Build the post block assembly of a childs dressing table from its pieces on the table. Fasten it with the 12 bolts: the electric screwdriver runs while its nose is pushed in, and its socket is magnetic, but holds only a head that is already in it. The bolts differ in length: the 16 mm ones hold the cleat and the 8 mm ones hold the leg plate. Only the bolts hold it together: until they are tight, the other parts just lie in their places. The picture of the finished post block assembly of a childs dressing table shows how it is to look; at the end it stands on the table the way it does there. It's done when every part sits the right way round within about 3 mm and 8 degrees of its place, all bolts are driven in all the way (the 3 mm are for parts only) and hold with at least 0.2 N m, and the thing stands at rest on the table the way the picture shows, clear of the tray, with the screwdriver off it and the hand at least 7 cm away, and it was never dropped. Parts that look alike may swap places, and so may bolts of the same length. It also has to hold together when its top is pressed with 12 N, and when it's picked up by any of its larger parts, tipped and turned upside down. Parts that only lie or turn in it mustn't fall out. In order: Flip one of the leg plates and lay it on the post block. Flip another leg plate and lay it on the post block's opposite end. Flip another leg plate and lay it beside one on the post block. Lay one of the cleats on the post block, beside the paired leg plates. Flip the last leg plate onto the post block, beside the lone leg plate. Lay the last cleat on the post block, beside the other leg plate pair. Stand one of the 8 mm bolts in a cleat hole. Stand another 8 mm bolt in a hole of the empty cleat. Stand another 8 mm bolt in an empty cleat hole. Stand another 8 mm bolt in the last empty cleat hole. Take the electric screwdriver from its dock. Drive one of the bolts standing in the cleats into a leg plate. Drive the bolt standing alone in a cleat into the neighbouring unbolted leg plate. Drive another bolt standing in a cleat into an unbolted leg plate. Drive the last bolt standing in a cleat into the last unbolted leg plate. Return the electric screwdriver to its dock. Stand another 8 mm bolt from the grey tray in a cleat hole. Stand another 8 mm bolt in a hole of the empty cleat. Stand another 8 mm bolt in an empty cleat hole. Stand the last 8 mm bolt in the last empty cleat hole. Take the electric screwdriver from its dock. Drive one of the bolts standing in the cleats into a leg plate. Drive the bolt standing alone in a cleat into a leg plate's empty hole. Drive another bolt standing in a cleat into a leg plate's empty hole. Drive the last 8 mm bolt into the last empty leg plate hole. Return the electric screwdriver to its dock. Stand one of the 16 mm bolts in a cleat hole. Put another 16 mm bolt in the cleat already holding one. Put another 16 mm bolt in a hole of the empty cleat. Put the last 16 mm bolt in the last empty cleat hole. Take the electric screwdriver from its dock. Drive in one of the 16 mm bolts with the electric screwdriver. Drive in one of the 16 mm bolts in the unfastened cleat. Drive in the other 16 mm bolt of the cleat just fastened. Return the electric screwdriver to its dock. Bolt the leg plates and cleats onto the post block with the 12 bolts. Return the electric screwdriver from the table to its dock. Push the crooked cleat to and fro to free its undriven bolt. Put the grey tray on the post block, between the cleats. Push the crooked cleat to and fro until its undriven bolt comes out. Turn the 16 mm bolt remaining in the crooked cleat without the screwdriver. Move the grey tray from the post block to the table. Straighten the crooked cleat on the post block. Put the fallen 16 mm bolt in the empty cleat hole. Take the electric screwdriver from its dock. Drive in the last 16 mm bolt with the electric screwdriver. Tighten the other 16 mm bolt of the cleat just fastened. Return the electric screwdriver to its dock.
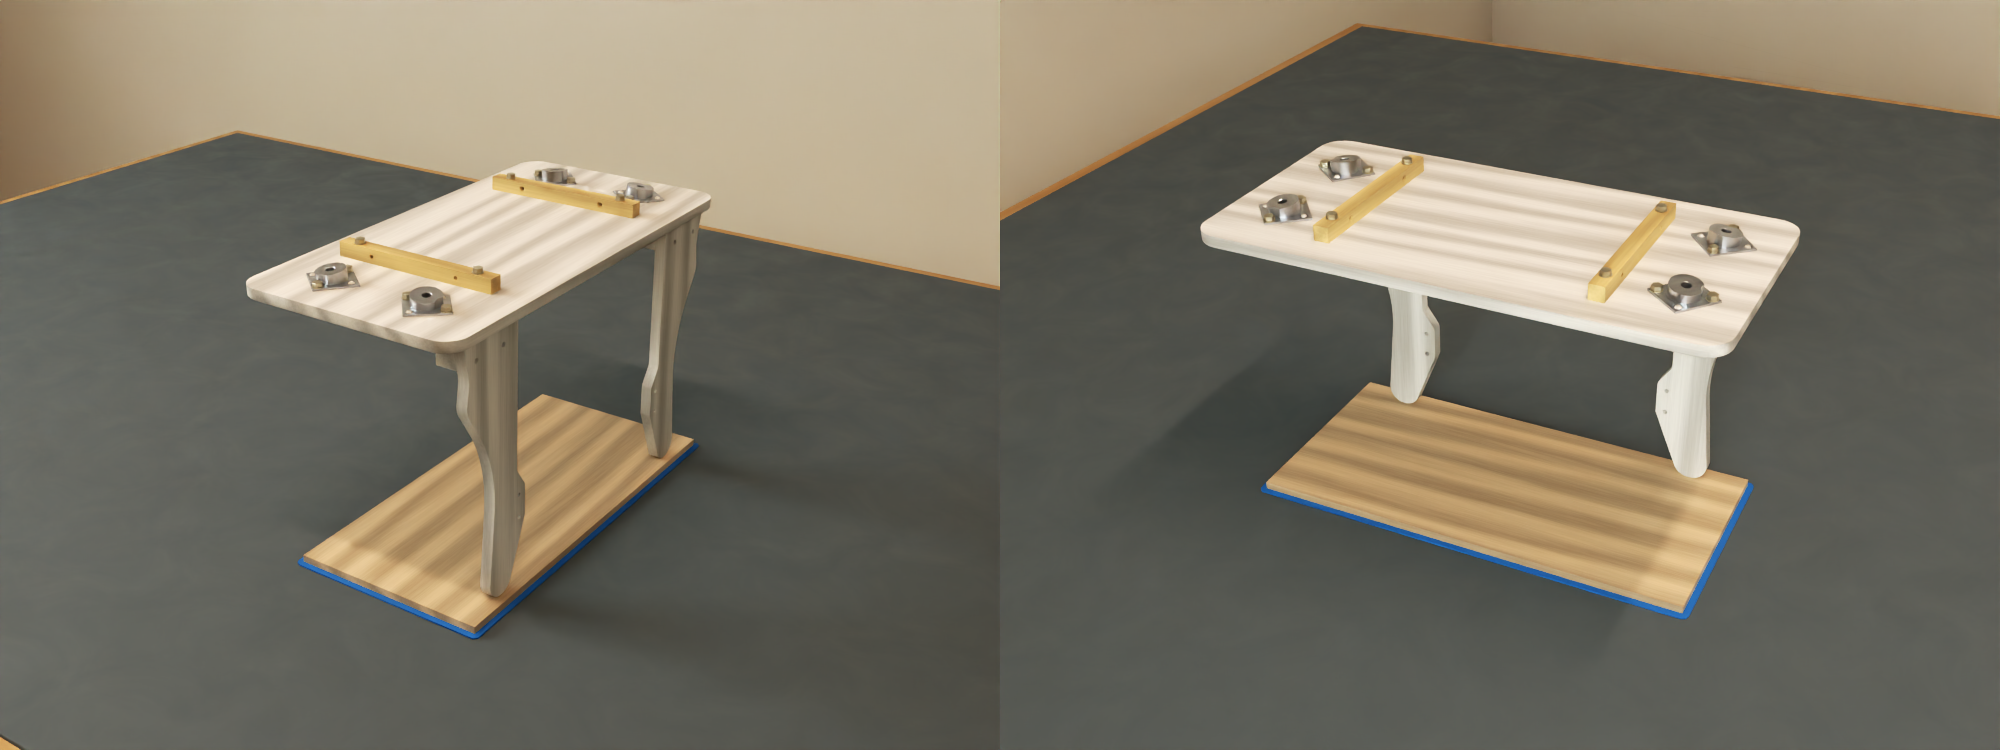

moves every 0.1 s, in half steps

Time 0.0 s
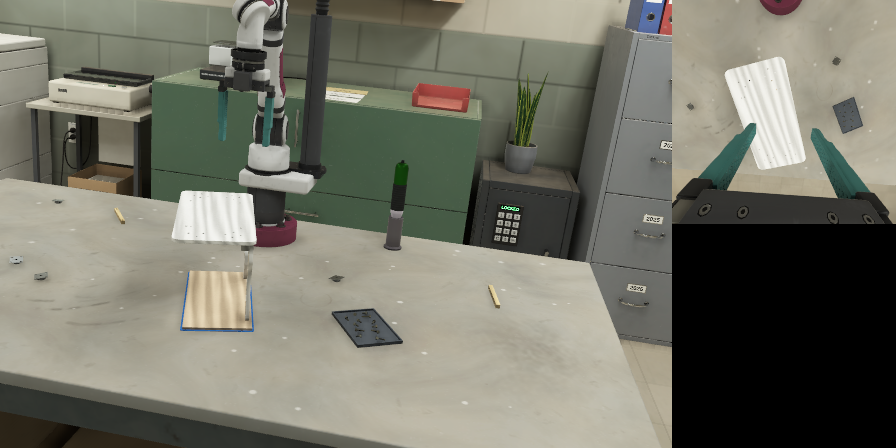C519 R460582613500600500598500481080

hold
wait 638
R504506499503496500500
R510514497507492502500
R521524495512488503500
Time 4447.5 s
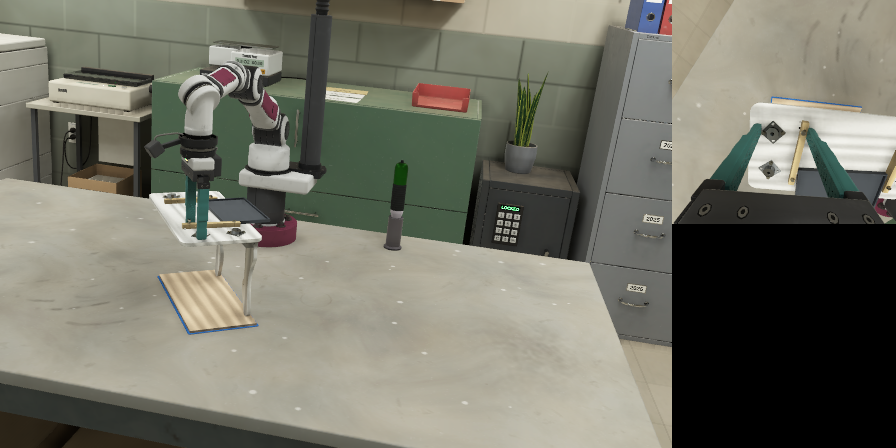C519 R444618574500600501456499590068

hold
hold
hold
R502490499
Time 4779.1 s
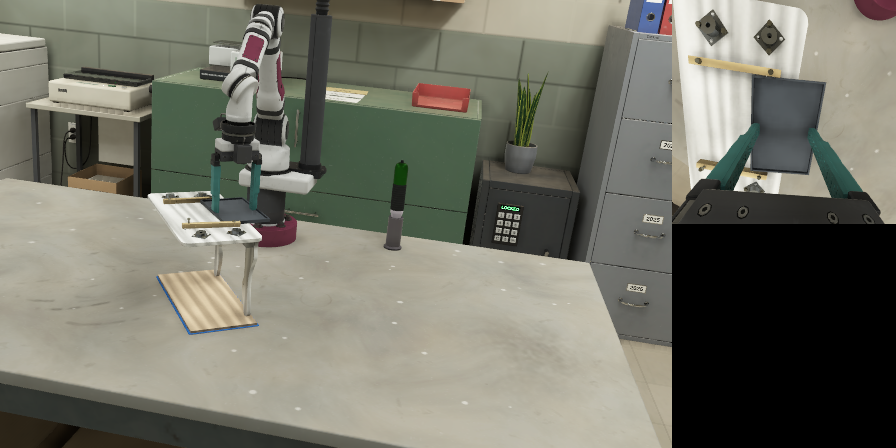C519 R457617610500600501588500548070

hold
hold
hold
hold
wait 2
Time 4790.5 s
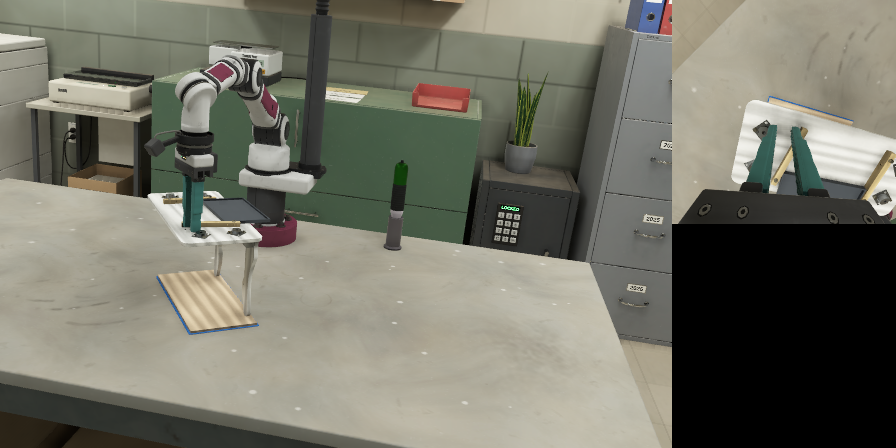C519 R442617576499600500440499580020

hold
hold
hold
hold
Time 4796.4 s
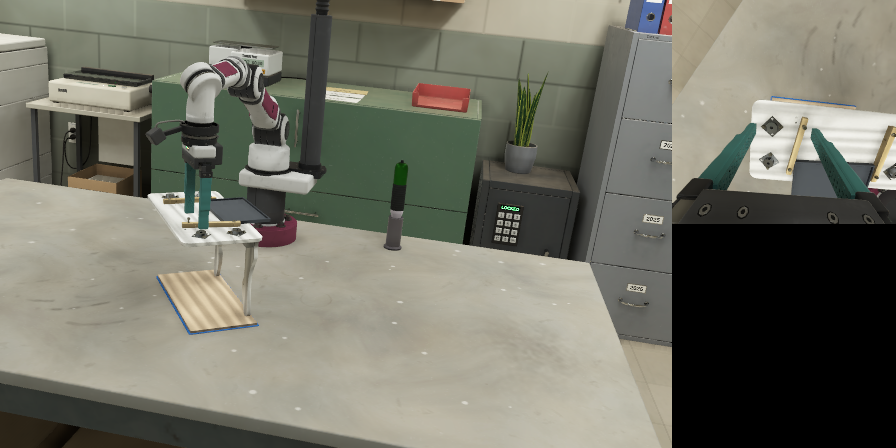C519 R444612575499600501455499589080

R500512500
R502520499
R502520499
R500518500
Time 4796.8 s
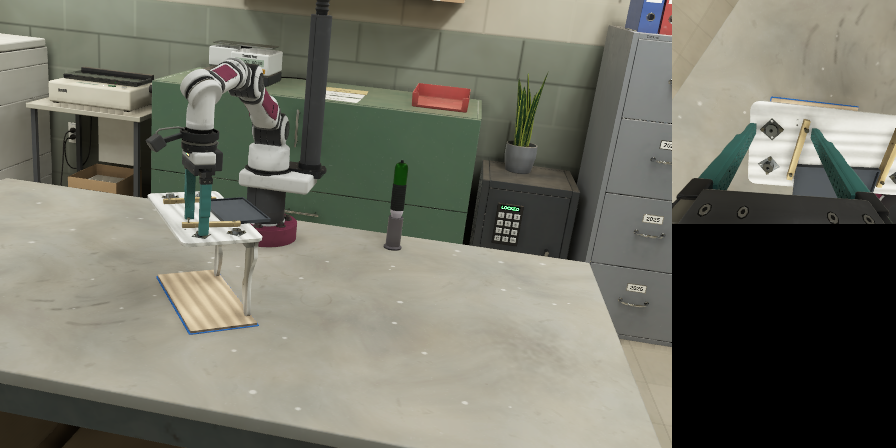C519 R444616575499600501455499589080

R498512501
R498508501
R500504500
hold
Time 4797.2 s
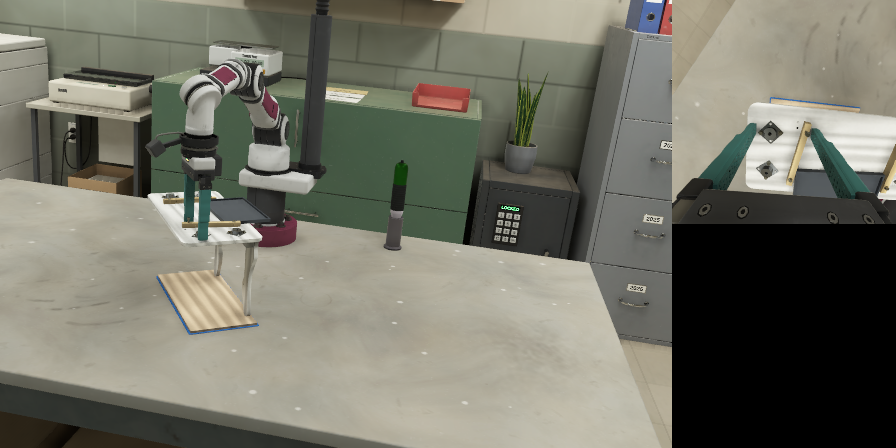C519 R444618575499600501455499589080

hold
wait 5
R500500500500500500492
hold
R500500500500500500479
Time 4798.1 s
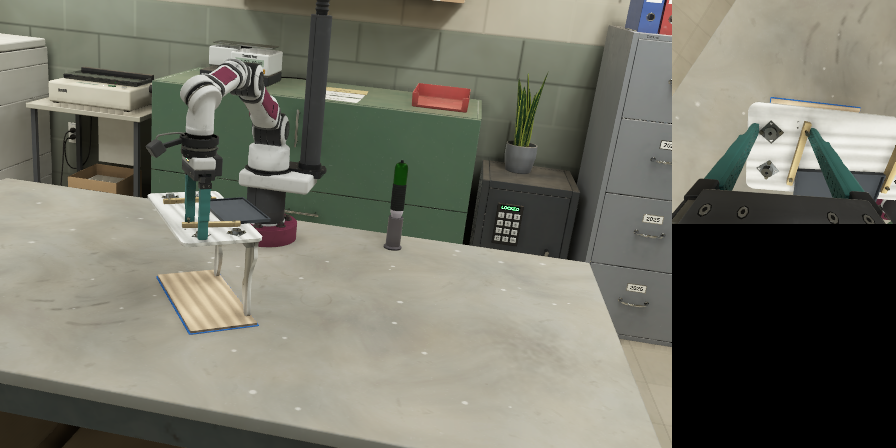C519 R444618575499600501455499589072

R500500500
hold
R498502501
R500502500
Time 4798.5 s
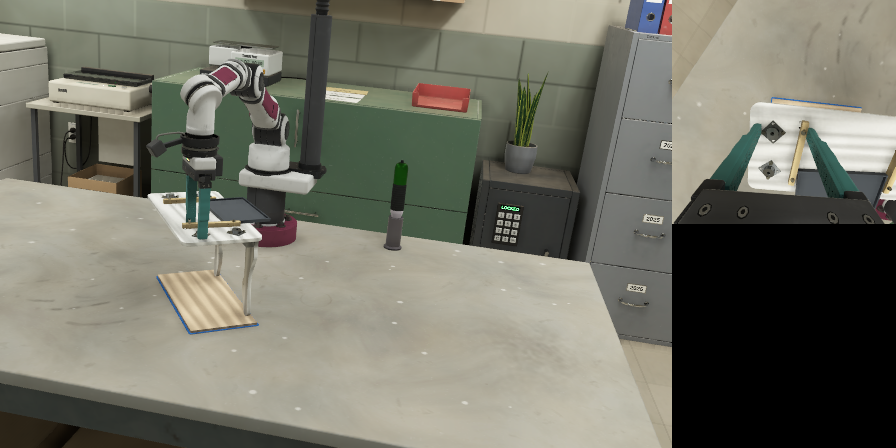C519 R444617574499600500455499589065

hold
R499500498
hold
hold
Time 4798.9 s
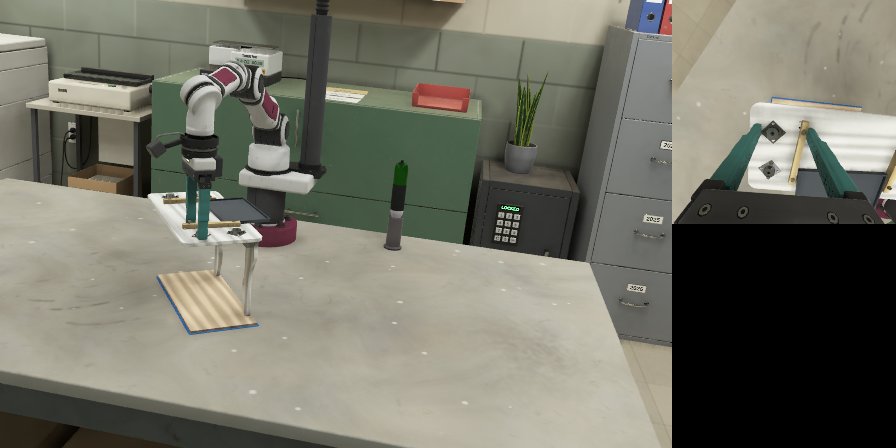C519 R444618574499600501455499589065

hold
hold
hold
hold
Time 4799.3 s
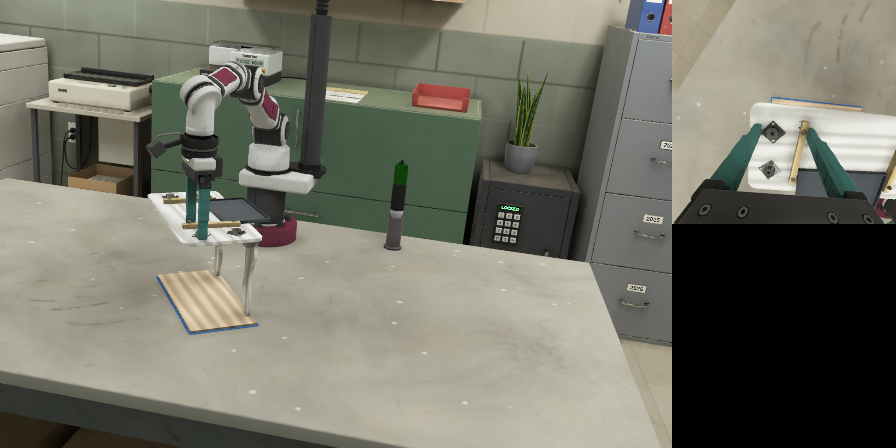C519 R444618574499600501455499589065

hold
hold
hold
hold
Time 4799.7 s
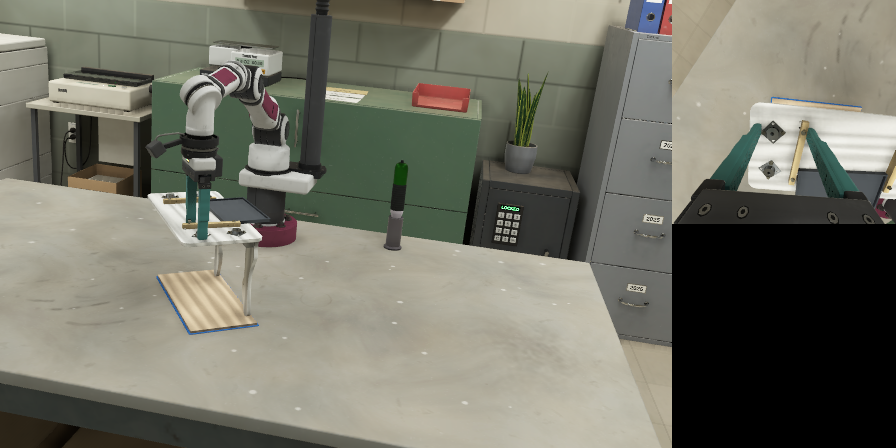C519 R444618574499600501455499589065

R499500498500498500514
R499500498500498500511
hold
hold
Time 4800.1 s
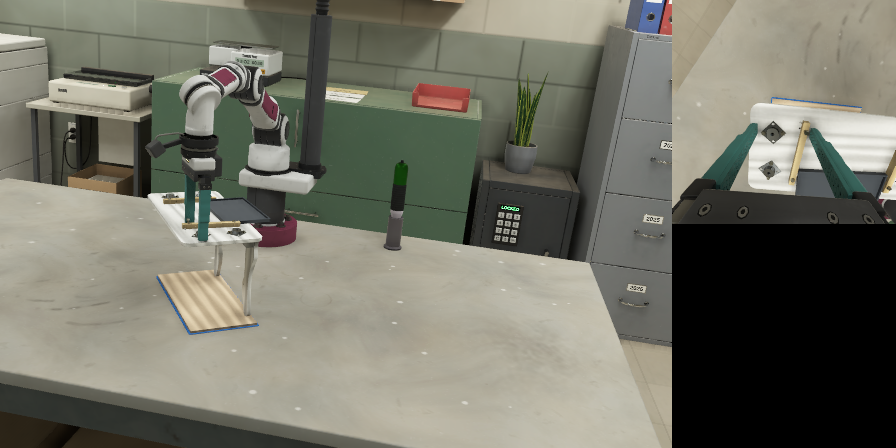C519 R444618574499600501455499589076

hold
R500494500
R500484500
R500476500
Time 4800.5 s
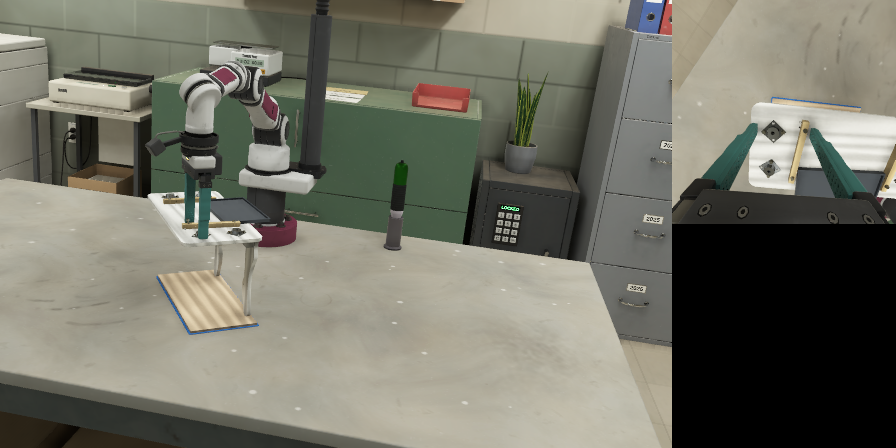C519 R444616574499600501455499589076

R502474499500502500500
R502482499500532500500
R500494500500576500484
R500500500500604500500
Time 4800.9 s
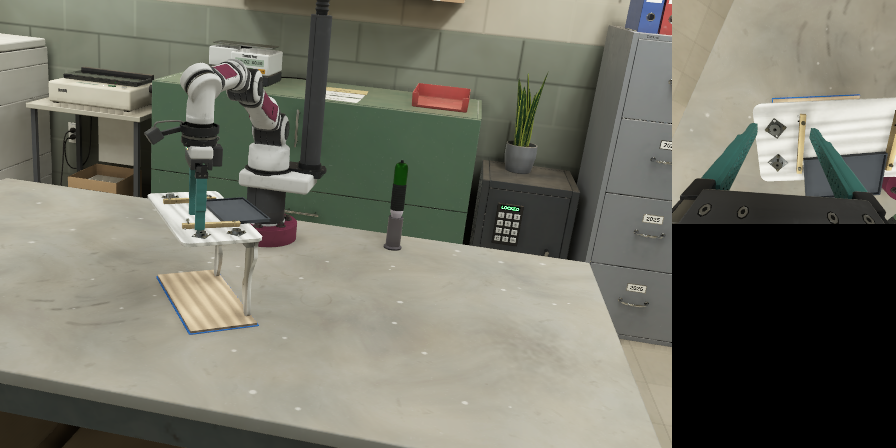C519 R444612574499600500479499598076

R500500500500612500500
R500500500500612500500
R501500502500610500500
R508500521500584500500
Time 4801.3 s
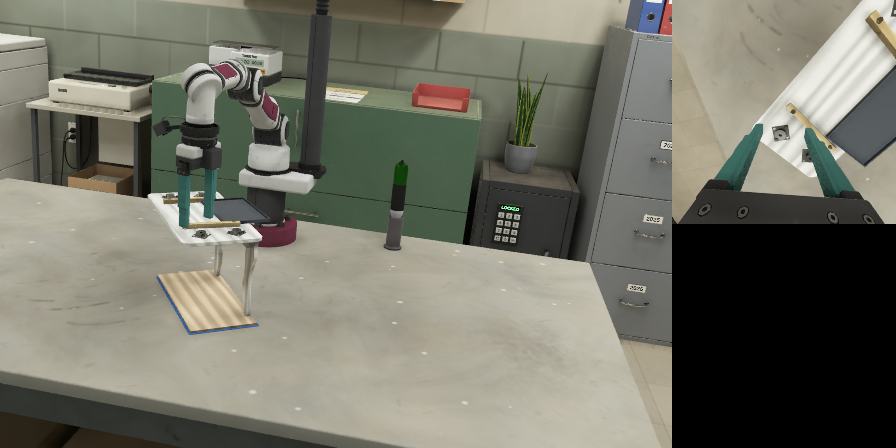C519 R444612574499600500556500583060

R523500551502550499500
R530500575502528499500
R532498583500522500500
R532498586502522499500
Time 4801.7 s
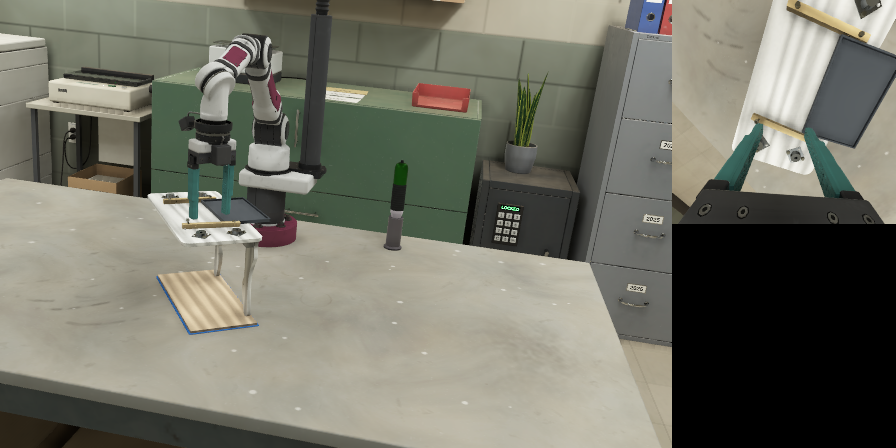C519 R449613587500600500577501564060

R534498587503522500500
R534498587503522500500
R534498587502522499500
R528498571503518498500
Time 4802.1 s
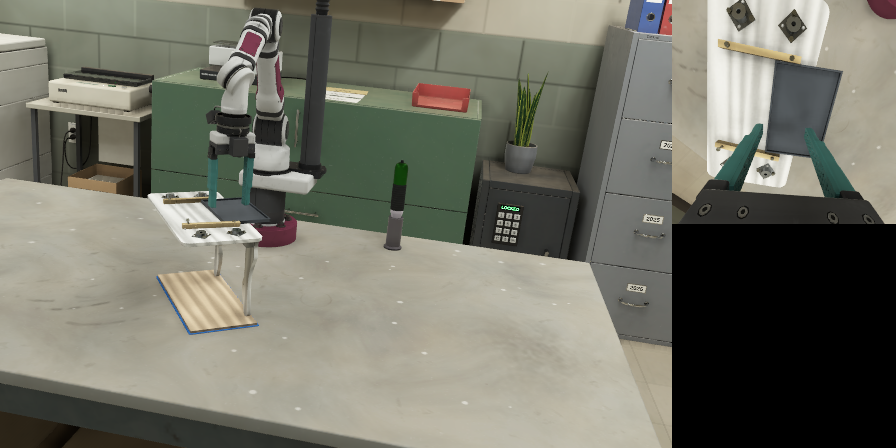C519 R455613603499600499585501552060

R517500540
R504504512
R498512501
R497518500
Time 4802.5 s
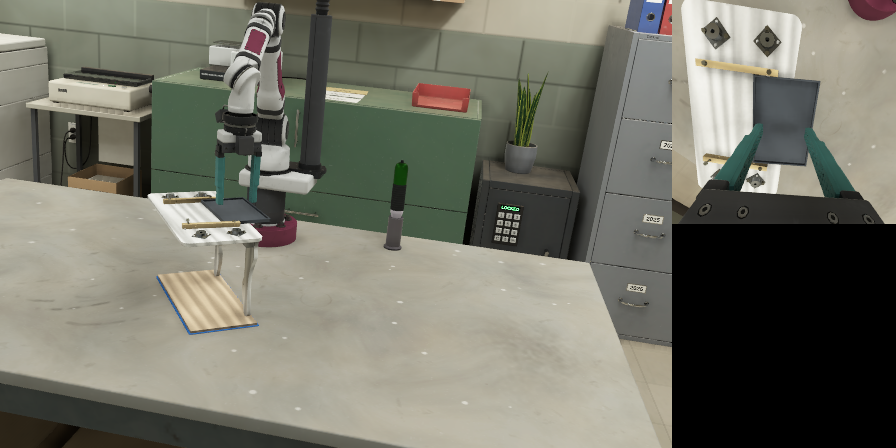C519 R458614610500600500588500547060

R499518498
R500514500
R500510500
R500508500
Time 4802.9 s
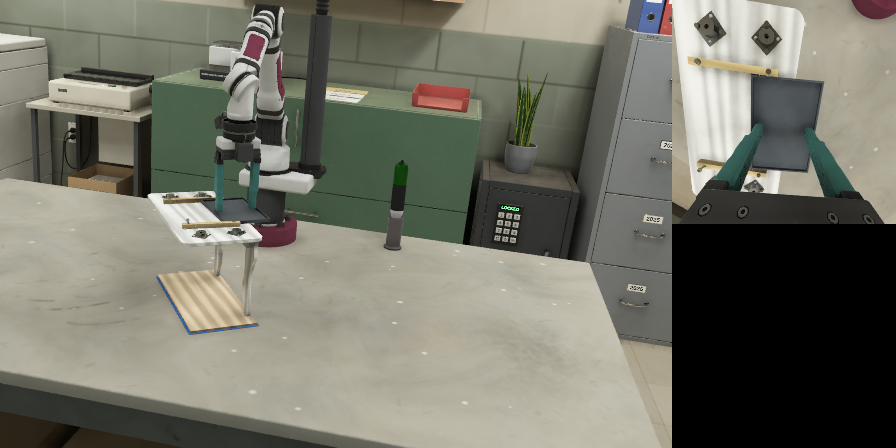C519 R458617610500600501588499547060

hold
hold
hold
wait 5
R497500500
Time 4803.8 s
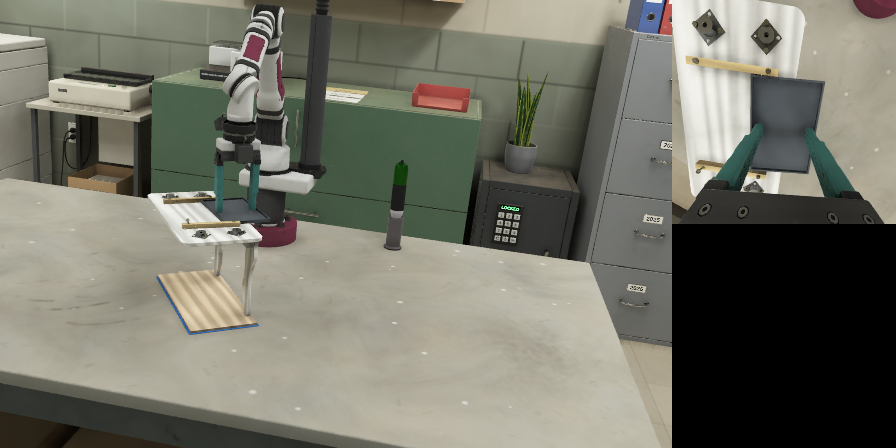C519 R458617610500600501588499547060

R497500500500500500520
hold
hold
hold
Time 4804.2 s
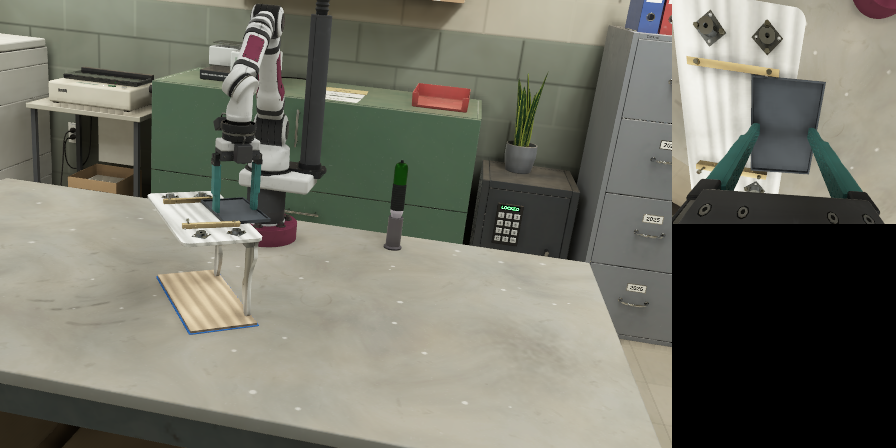C519 R457617610500600501588499547070

hold
hold
hold
hold
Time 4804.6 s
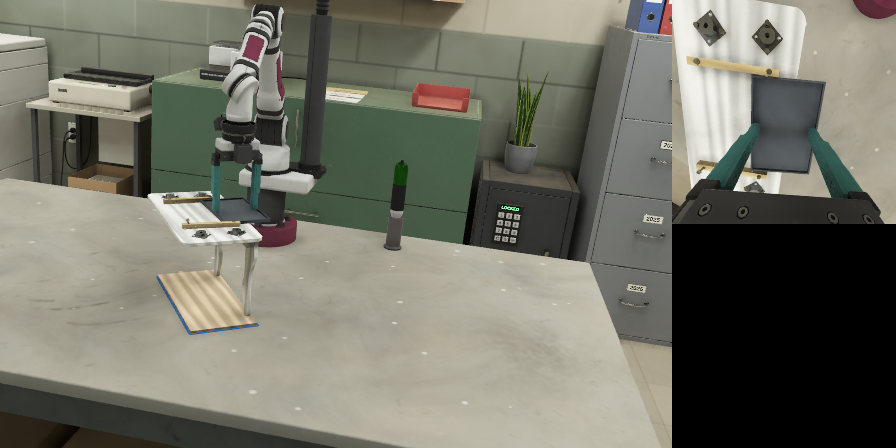C519 R457617610500600501588499547070

hold
hold
hold
hold
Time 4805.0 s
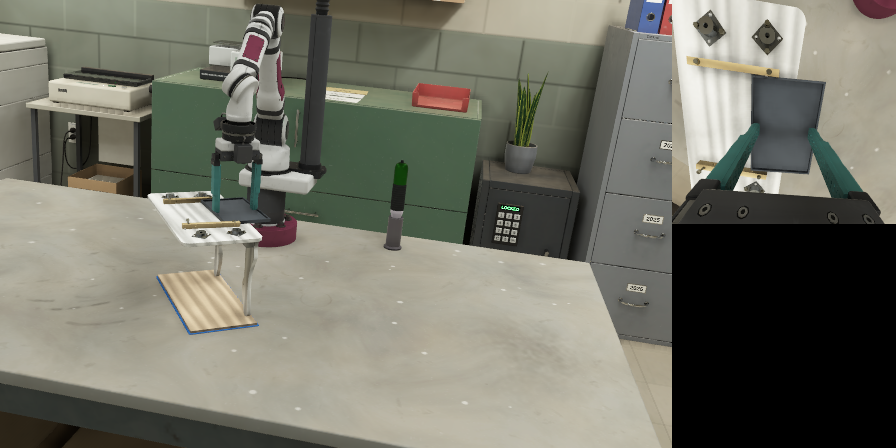C519 R457617610500600501588499547070

hold
hold
hold
hold
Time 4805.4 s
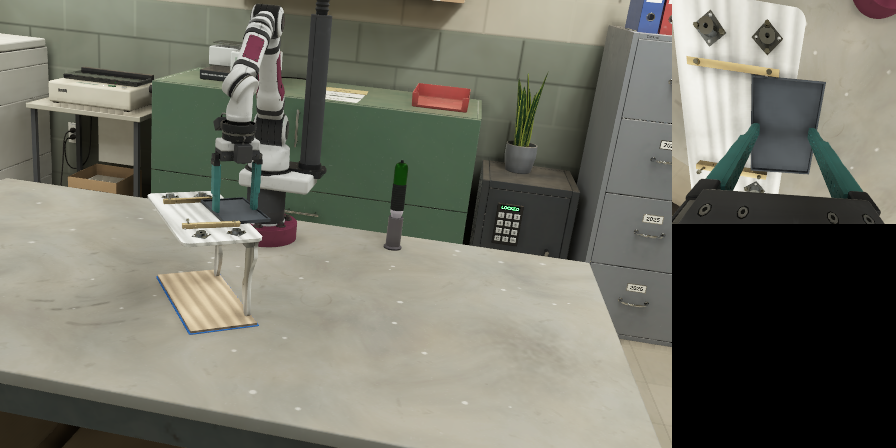C519 R457617610500600501588499547070

hold
hold
hold
hold
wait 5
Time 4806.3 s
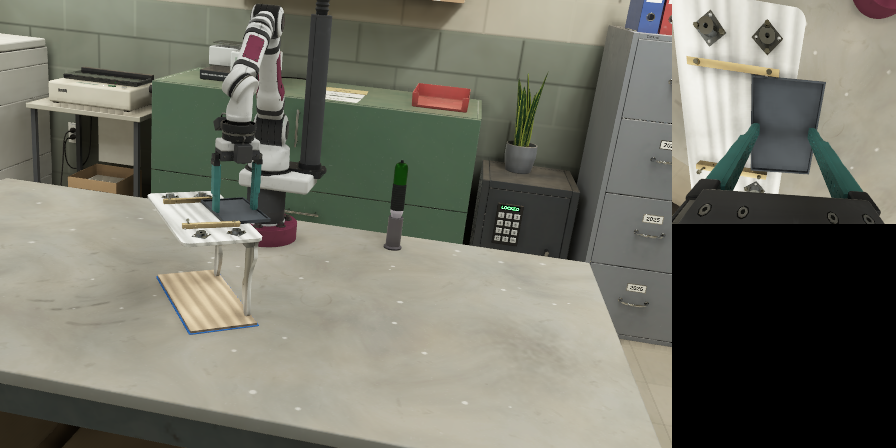C519 R457617610500600501588499547070

hold
hold
hold
hold
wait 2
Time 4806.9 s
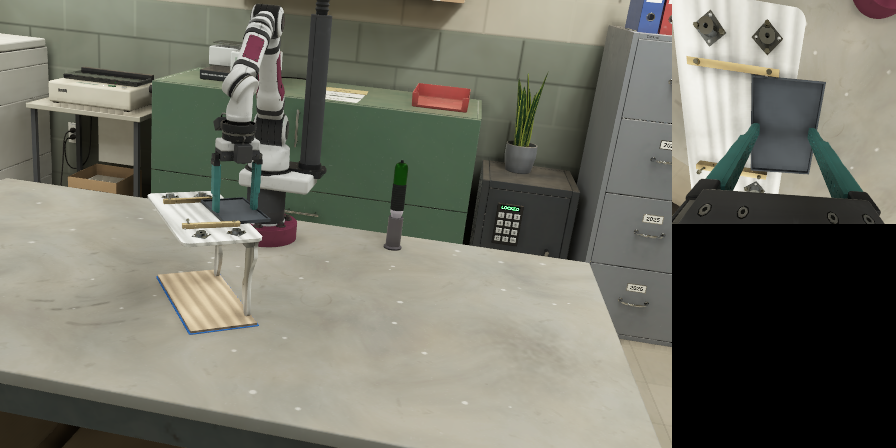C519 R457617610500600501588499547070

hold
hold
hold
hold
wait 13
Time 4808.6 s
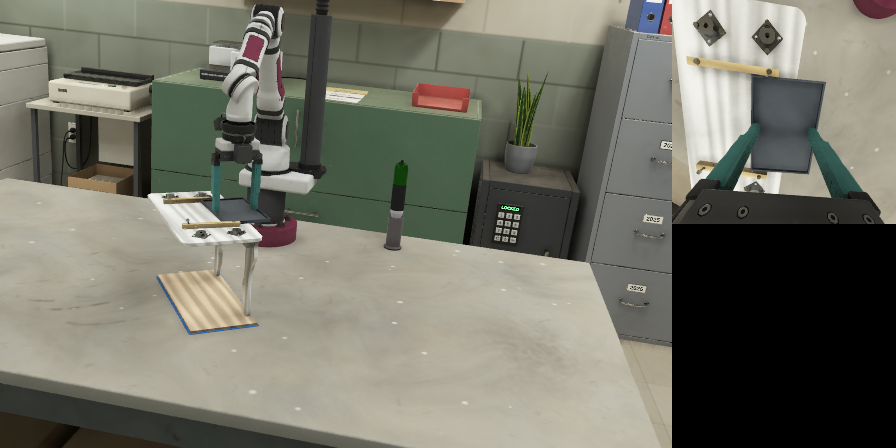C519 R457617610500600501588499547070

hold
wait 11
R499500498
R496500498500494500500
R495500496500492500500
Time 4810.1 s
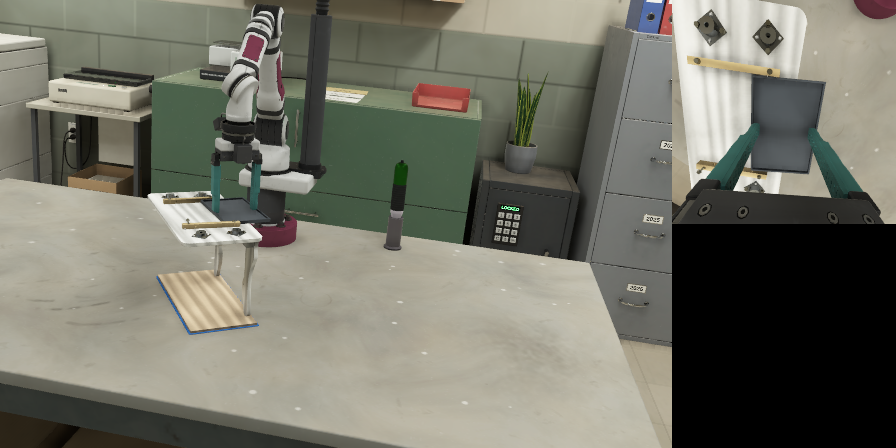C519 R457617610500600501587499549070

R493500498500490500500
R493500498500490500500
R493500500500492500500
R493500500500492500500
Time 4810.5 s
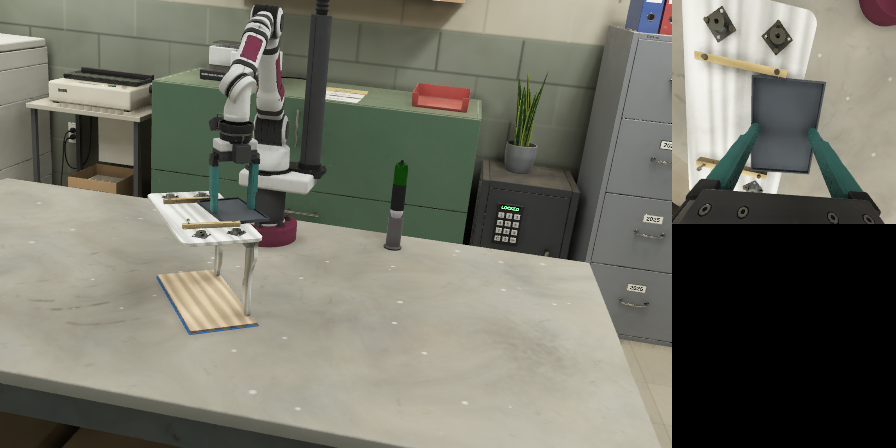C519 R456617610501600501585499553070

hold
hold
hold
R494500499
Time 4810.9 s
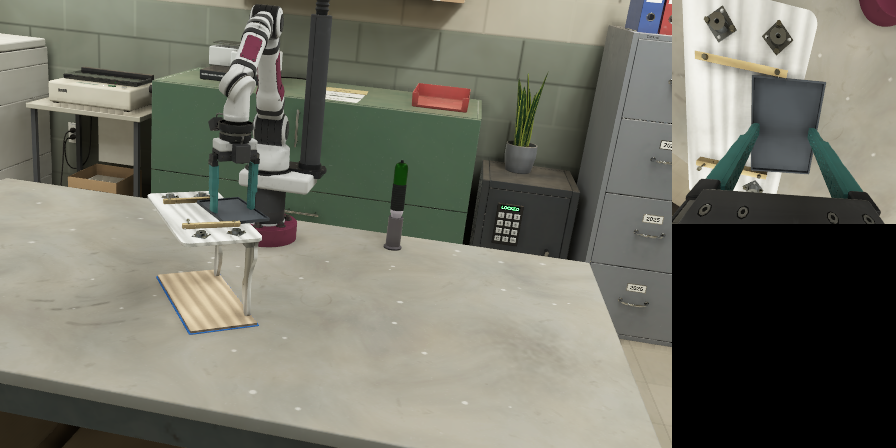C519 R456617610501600501585499553070

hold
hold
hold
hold
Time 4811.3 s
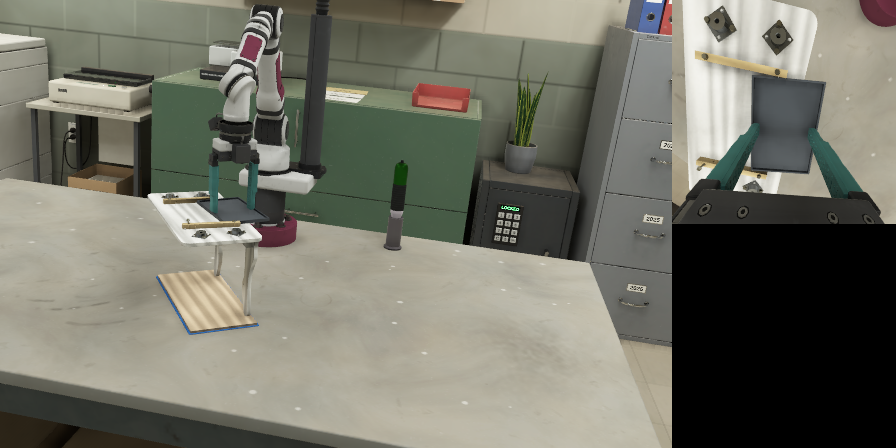C519 R456617610501600501585499553070

hold
hold
hold
hold
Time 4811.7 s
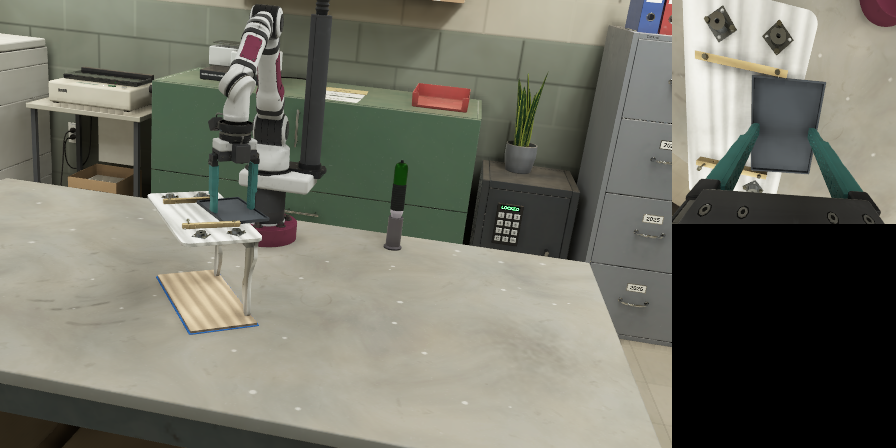C519 R456617610501600501585499553070

hold
R494500499500492500490
hold
hold
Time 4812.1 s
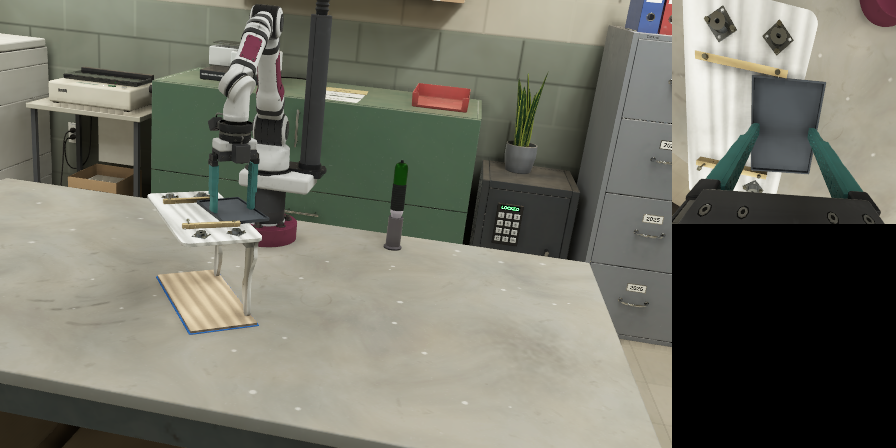C519 R456617610500600500584499554065

hold
R500496500
R501488502
R501482502
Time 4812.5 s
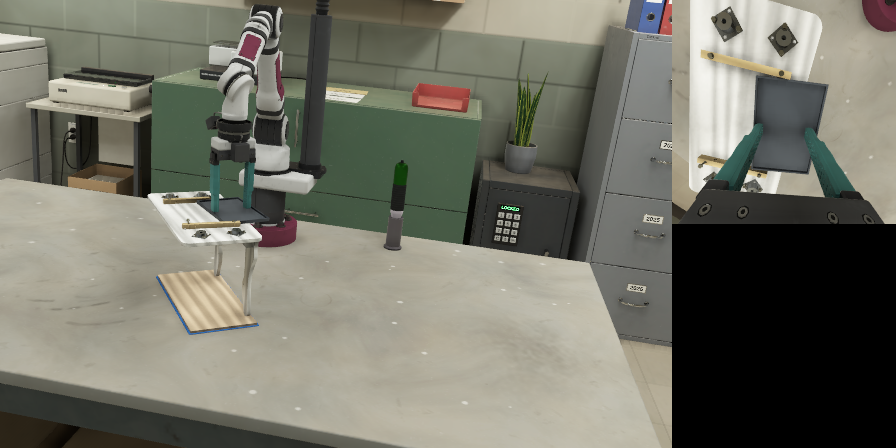C519 R455616610501600501583499556060

R500478500
R499482498500480500500
R499492498500438500500
R500498500500404500460
